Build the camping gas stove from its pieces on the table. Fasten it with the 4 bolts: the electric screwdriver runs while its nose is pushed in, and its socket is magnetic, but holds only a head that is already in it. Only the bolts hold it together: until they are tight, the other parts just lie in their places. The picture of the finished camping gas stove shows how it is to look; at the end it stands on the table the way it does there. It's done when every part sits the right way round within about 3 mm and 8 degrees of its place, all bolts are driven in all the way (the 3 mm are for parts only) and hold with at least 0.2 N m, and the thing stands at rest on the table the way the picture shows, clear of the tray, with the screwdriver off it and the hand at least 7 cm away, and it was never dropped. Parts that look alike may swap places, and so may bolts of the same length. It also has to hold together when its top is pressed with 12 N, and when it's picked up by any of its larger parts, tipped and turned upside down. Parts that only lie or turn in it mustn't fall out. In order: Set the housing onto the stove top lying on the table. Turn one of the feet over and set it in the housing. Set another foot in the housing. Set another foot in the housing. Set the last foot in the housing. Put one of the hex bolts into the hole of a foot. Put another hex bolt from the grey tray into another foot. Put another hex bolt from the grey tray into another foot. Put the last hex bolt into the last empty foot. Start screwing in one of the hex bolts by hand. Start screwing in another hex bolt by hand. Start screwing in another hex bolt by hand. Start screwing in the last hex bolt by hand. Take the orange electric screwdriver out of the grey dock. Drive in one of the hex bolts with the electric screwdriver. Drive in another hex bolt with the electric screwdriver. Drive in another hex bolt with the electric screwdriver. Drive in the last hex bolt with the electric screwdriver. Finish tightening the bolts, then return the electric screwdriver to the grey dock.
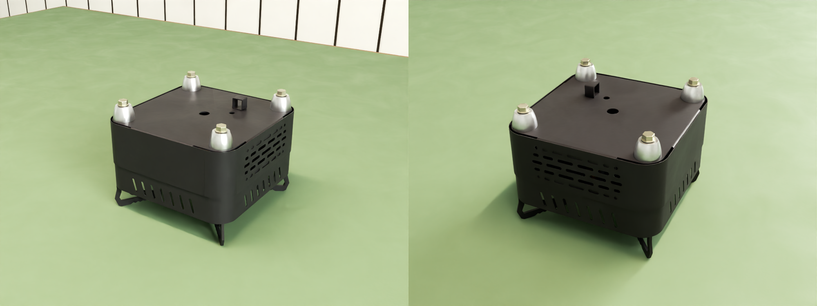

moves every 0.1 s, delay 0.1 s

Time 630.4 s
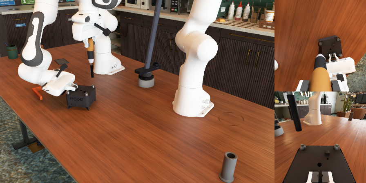C525 R425628528595525484483500401005e401517602 L444577538497600502458500409034e559486526

L499514501
L499516501
L499512500
L499509500
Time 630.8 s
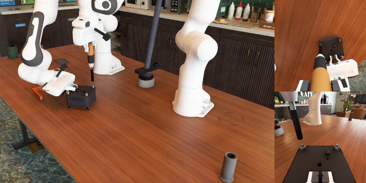C525 R425628528595525484483500401005e401517602 L444583538497600502458500409034e556487525

L499506500
L500504500
L501503500
L501502500
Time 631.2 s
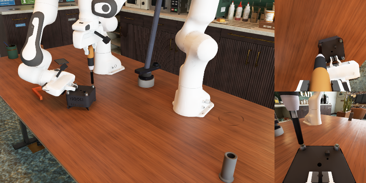C525 R425628528595525484483500401005e401517602 L444585538496600502458500409034e555487525

L500502500
hold
hold
hold
